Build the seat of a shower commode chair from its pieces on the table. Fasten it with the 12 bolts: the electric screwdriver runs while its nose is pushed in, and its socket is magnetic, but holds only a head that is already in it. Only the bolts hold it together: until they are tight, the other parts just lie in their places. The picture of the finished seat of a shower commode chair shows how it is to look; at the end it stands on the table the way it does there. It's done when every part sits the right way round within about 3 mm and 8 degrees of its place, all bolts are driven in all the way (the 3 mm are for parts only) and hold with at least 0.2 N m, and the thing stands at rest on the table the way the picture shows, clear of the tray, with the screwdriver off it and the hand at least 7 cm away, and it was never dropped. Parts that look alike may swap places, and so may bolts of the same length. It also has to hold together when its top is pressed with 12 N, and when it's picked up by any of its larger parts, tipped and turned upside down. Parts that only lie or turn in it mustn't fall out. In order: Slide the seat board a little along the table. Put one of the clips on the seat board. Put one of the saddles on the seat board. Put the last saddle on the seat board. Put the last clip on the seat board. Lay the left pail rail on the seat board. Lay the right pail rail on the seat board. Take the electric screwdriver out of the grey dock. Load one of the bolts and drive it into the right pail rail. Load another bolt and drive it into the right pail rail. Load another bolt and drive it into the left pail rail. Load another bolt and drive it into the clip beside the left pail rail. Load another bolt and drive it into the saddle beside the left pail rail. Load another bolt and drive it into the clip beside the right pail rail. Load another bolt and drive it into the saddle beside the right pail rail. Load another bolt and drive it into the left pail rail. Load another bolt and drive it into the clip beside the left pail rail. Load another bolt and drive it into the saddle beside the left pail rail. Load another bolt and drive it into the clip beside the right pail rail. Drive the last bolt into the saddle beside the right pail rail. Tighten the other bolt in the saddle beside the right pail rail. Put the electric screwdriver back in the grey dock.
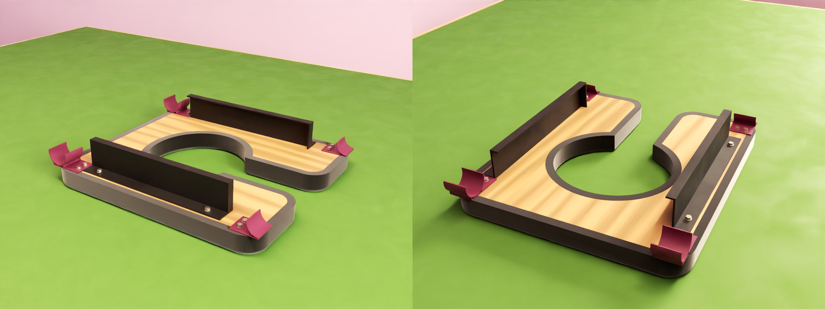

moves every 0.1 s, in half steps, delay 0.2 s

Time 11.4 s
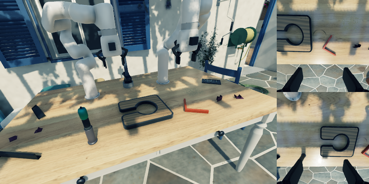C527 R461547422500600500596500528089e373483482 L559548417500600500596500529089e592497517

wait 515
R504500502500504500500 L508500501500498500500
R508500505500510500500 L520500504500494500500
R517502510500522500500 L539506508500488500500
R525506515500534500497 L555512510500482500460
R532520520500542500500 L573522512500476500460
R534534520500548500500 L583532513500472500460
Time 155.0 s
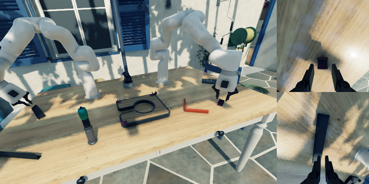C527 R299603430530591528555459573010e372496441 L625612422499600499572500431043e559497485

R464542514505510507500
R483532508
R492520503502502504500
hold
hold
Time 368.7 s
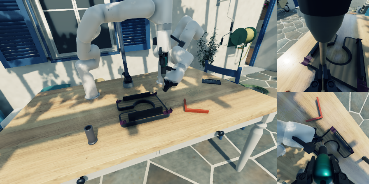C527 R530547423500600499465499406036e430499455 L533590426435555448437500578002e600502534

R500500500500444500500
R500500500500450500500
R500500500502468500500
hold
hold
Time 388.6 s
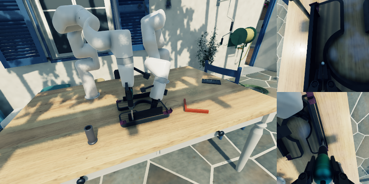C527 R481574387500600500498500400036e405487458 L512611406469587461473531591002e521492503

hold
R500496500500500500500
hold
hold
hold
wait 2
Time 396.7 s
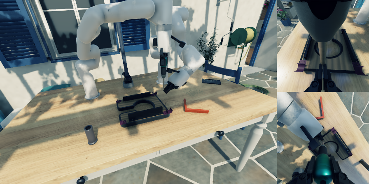C527 R530547423500600500460500408036e430499455 L535592424423560477471500596002e547484510

L498494500
hold
hold
hold
hold
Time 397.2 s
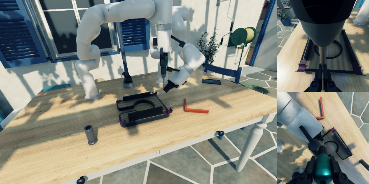C527 R530547423500600500460500408036e430499455 L534591424424560477471500596002e548483511

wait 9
R500500502500508500500
R500500502500528500500
R500500500500546500500
R500500500500554500500e498500498
R500500500500556500500
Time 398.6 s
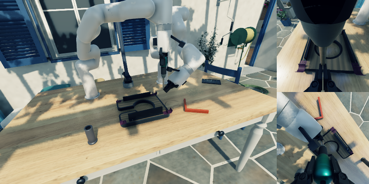C527 R530547423500600499443499418036e430499456 L534591424424560477472500596002e548484511

R500500500500554500500
R500500500500548500500
R500500500500528500500
hold
hold
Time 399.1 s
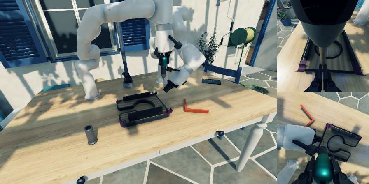C527 R530547423500600499414499449036e430499456 L534591424424560477471500596002e548484511

R500500500500500500500
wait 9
R500500500500510500500
R500500500500532500500
R500498500500550500500
R500498500500556500500
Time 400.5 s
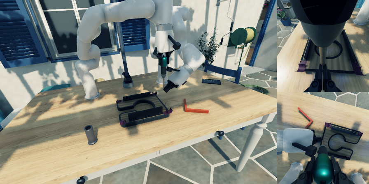C527 R530547423500600500409500459036e430499456 L534591424424560477471500596002e548484511

R498498500500556500500
R500498500500556500500
R500500500498544500500
R500500500500522500500
R500498498500506500500
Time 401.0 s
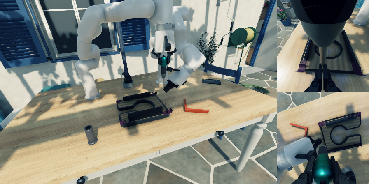C527 R530547423500600499400500509036e431498458 L534590424424560477471500596002e548484511

hold
R500500500
hold
hold
hold
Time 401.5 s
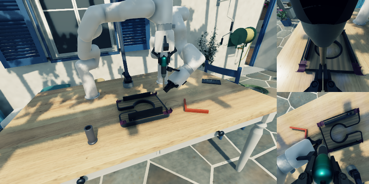C527 R530547423500600500400500510036e431498458 L534591424424560477471500596002e548484511

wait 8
R500498500500514500500
R500498500500538500500
R500500500498552500500
R500500502498554500500
R500500500500556500500
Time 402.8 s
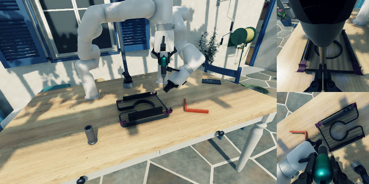C527 R530547423500600500405500532036e431498458 L534590424424560477471500596002e548484511

R500500498500554500500
R500498500498542502500
hold
hold
R498498498500500500500
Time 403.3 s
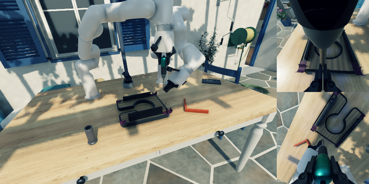C527 R530547423499600500425500566036e432498459 L534590424423560477471500596002e548483511

hold
hold
hold
R500496500
hold
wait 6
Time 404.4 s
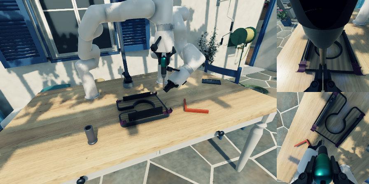C527 R530547423500600500425500566036e432498459 L534590424423560477471500596002e548483511

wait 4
L500502502500500500514
hold
hold
L502500500500500500505
L504496500
R500500500 L512492503502498500500
R498500496 L521488506506496501500
R498500484 L533488512514490500500
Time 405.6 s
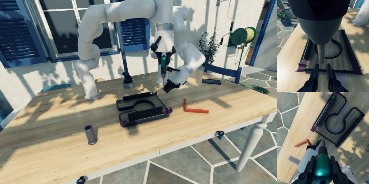C527 R530547423499600500425500566036e432498459 L536590425423560477471500596020e549483512

R495502469 L542490517522482500500
R494508449 L550498522532472502500
R493516433 L552504524542464503500
R494530425502500498500 L552508522546462501500
R496546427 L558512521546458501500
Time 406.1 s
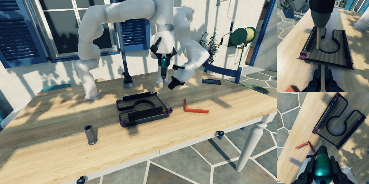C527 R529548414499600500425500566036e433501455 L546588429427564476455481587008e556482519

R495554439 L559512517544456501500
R495558457 L561512515544456501500
R494556477 L565510511544454501500
R494554495 L565510511544452503500
R497540506 L563510515542452503500
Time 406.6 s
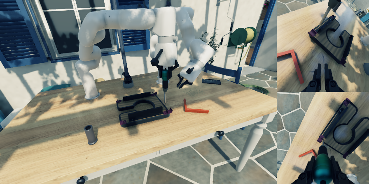C527 R528562399500600501425500566036e435506449 L561591434435573478428450548008e557482519

R499528508 L563510515540452500500
R497520506 L566510519538450500500
R500508504 L566508523538450500500
R500500502 L569506530536448500500e495502489
L565506533534448500500
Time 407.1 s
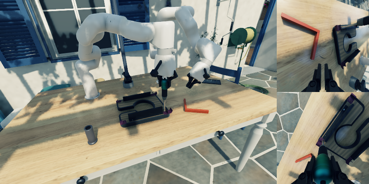C527 R527572399500600500425500566036e433504450 L581594439445581479421441483008e555483515

L566506536534448500500
L570508536534446502500
L568508538532444502500
L564506541530444499500
L564504543528444499500
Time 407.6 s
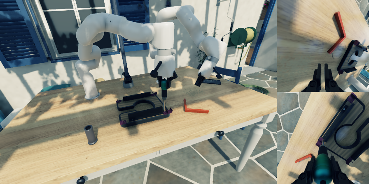C527 R527572400500600500425500566036e433504450 L599596449454587480444454431008e553484510

L559504547528444499500
L559502551526442499500
L557502553524442499500e485508472
L552502556524442499500
L554502558522440498500
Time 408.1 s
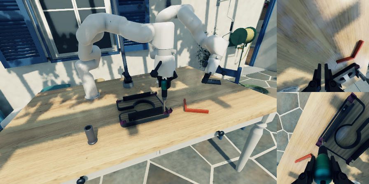C527 R527572400500600500425500566036e433504450 L615597462465592481489476404008e551485504

L554500556520440498500
L546502555520440500500
L542500557518440498500
L538500559516440498500
L534500558514438498500
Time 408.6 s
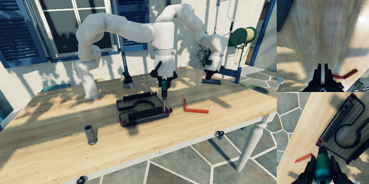C527 R527572400500600500425500566036e433504450 L628597477476596483544495410008e549489496

L528500557514438498500
L526498557512438497500
L526498555510438497500
L528506557508436497500
L531514550508438497500
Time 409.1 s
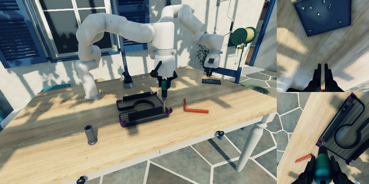C527 R527572400500600500425500566036e433504450 L636597493488598484586502450008e547493488

L537524550508436497500e530524467
L542534543504438496500
L544546541502440496500
L541552533502448496500
L532552524500460496500
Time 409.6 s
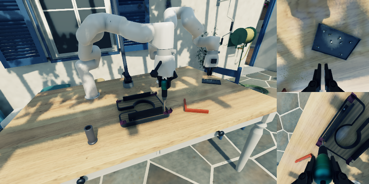C527 R527572400500600500425500566036e433504450 L646604505499599486600502505008e556499482

L521544512500474496500
L513532506500484498500
L506520497
L502510500500500498500
hold
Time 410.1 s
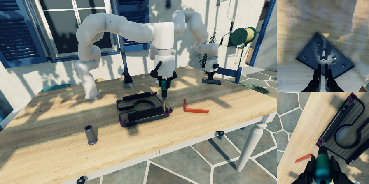C527 R527572400500600500425500566036e433504450 L652614509503599486596501528008e565503479

hold
hold
L500500500
hold
hold
hold
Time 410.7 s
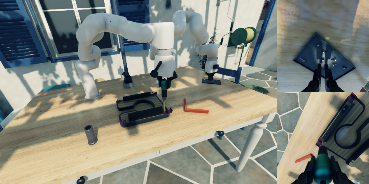C527 R527572400500600500425500566036e433504450 L652615509504599486596500528008e565503478

hold
hold
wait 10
R500500500
R500502500 L500506500
R500504500 L502510498
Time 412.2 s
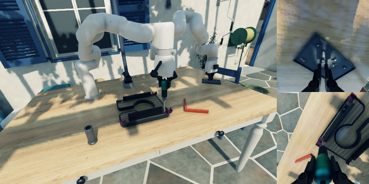C527 R527572400500600500425500566036e433504450 L652615509504599486596500528008e565503478

R502504500 L502510498
R502504498 L502508498
R500502498 L498508500
R500502500
R500502500 L500504500
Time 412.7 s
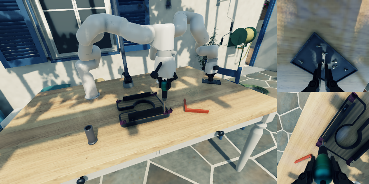C527 R527573400500600501425500566036e433504450 L652618508504599486596500528008e567504478

R500502500
R500502500 L500502500
R500502502 L500502500
L498502500
R500498500
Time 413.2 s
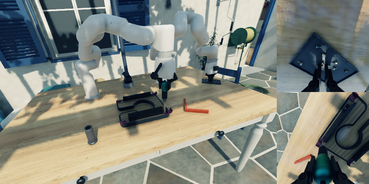C527 R527574400500600501425500566036e433504450 L652618508504599486596500528008e567505478

hold
R500500500
hold
hold
hold
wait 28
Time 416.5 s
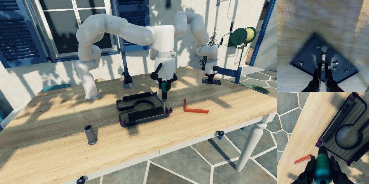C527 R527574400500600500425500566036e433504450 L652618508504599487596500528008e567505478

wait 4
L500502500500500500495
hold
R498502500
R498504500
R498508500
R498512502
R498514502
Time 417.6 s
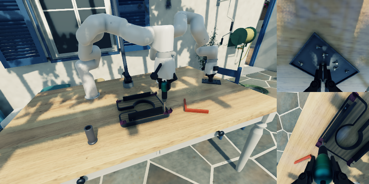C527 R527574400500600501425500566036e433504450 L652618508504599487596500528002e567505478

hold
R498512500
R498514502
hold
L500498500
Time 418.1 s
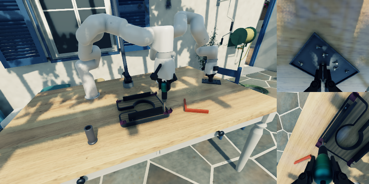C527 R527575400501600500425500566036e433504450 L652618508504599487596500528002e567505478

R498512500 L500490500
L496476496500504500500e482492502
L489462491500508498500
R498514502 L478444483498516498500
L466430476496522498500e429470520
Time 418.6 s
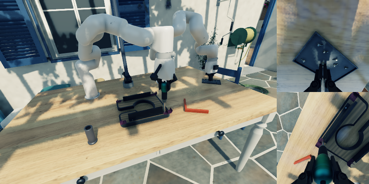C527 R527575400501600500425500566036e433504450 L650612507504599486597499523002e563503478

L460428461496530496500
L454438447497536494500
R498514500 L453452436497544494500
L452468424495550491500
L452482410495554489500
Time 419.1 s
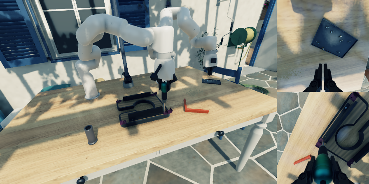C527 R527576400500600500425500566036e433504450 L640597496506598482600494496004e540497483

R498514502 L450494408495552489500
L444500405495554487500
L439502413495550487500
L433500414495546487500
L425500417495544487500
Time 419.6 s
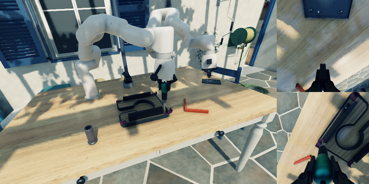C527 R527576400500600500425500566036e433504450 L625595472506597475585482450000e522499489

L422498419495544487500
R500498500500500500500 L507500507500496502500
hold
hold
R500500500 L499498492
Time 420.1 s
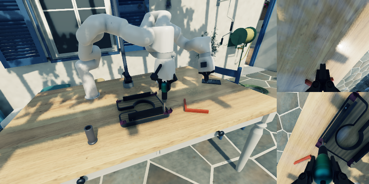C527 R527575400501600500425500566036e433504450 L618595463506596473575477437000e515500492

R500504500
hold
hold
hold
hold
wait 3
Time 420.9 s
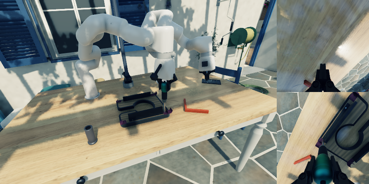C527 R527575400500600500425500566036e433504450 L618595463506596473575477438000e515500492

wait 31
L500500500500500500509
R500504500 L496500498500504498500
L491500493500512498500
L482500484500524498500
R500506500 L475500473498536498500
L464500464496548498500
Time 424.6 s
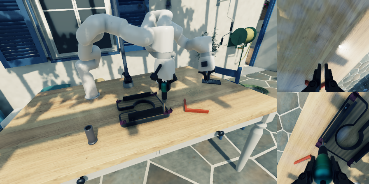C527 R527575400500600500425500566036e433504450 L617595462506596472571477434008e514500493

R500508500 L456502461496556498500
L450500458494560495500
R500508502 L448500460492560495500
L448500462491560493500
R500508502 L442500463489562493500
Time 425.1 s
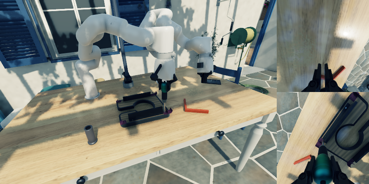C527 R527575400500600500425500566036e433504450 L606595452495595469531472409008e514496499

R498510500 L441500465487562492500
L441500467485560494500
R498510500 L441500467483558494500
R500510502 L441500471483558492500e509486529
R500512502 L437500473481560490500
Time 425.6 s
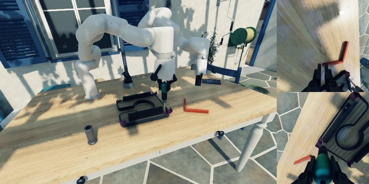C527 R527576400501600500425500566036e433504450 L590595443482592464476460411008e515493507

R500512502500500502500 L436500475479558490500
L434500477477558491500
L436498481475556491500
L437498483473556489500
L437498483473554489500
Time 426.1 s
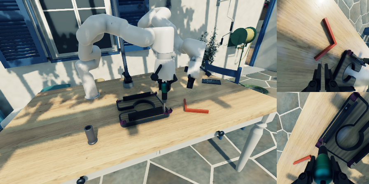C527 R527576400500600500425500566036e433504450 L573594436469586460431451446008e515491514

L437500483471554489500e508492521
L438500481469554487500
L440500481469552487500
L440498479467552486500
L440500477465552486500e523488507
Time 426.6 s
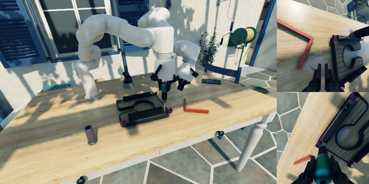C527 R527576400500600500425500566036e433504450 L557594431458580456412453500008e516490519

L440504475465550486500
L444508476463546486500
L441510473461548486500
L449516474463542486500
L451522474465538488500
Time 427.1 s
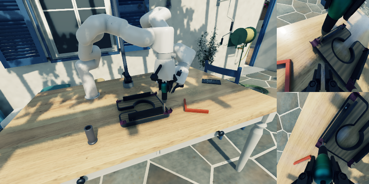C527 R527576400500600500425500566036e433504450 L539596424446570454422477558008e523487518

L462534482473530489500
L473538485479520492500
L483546492487512494500
L494550497
L502546502
